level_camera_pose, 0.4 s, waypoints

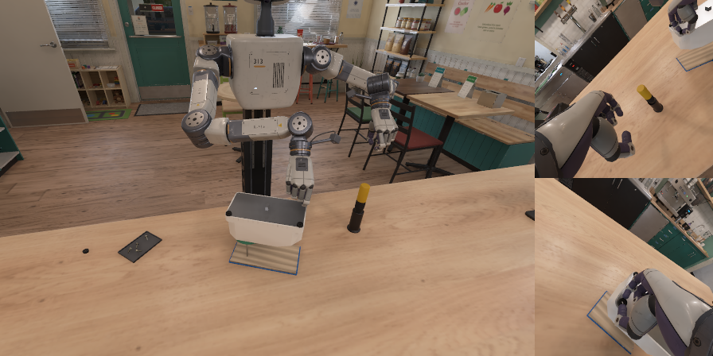R 117 486 620, 0 100 0, -2 0 -100, 5, tips 17 32 107, 18 59 109, 7 44 64, -10 42 57, -22 41 52. L 387 415 843, 0 100 -1, -7 1 100, 18, tips 17 -24 107, 17 -70 108, 6 -43 74, -10 -40 66, -21 -39 59. Base. Camera 687, 1 55 84, 100 -2 0
R529622405500600500498500400005t500500500i500500500m500500500r500500500l500500500 L597604461500600499493501600018t500500500i500500500m500500500r500500500l500500500 B500500500

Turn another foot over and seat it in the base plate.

R529622405500600500498500400000t500502499i501495498r499500501 Ll501500499
